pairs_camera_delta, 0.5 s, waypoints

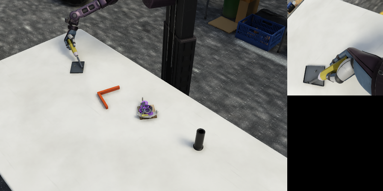R -455 -303 1989, 36 89 -27, -75 45 49, 21, tips 14 13 104, 20 46 106, 5 47 105, -9 36 48, -18 35 42. Base. Camera 1164, 1 -75 -66

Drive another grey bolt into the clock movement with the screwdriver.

position x=+16 y=+6 z=+19 rotation rx=-1.6 ry=+14.0 rz=-0.5 grip=-15 thumb thumb_x=-5 thumb_y=+12 thumb_z=-2 index index_x=-1 index_y=-5 index_z=-1 middle middle_x=+0 middle_y=-9 middle_z=-4 ring ring_x=+0 ring_y=+0 ring_z=+0 little little_x=+0 little_y=-1 little_z=+1 | base forward=+0 left=+0 turn_left=+0.0
